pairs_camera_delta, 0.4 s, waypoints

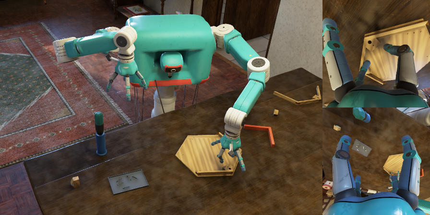R -135 -76 1378, -4 81 58, 99 -7 15, 126, tips 0 -73 123, 72 0 123, 0 72 123, -72 0 123. L 281 213 1492, -4 81 59, -81 32 -49, 47, tips 0 31 123, 92 0 112, 0 -30 123, -92 0 112. Base. Camera 1104, 4 -81 -58

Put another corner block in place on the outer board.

R: position x=+0 y=+0 z=+0 thumb thumb_x=+0 thumb_y=+0 thumb_z=+0 middle middle_x=+0 middle_y=+0 middle_z=+0 ring ring_x=+0 ring_y=+0 ring_z=+0 | L: position x=+0 y=-6 z=-4 rotation rx=+0.4 ry=+0.3 rz=+0.3 grip=+1 thumb thumb_x=+0 thumb_y=+0 thumb_z=+0 index index_x=+4 index_y=+0 index_z=-3 middle middle_x=+0 middle_y=+1 middle_z=+0 ring ring_x=-4 ring_y=+0 ring_z=-3 | base forward=+0 left=+0 turn_left=+0.0
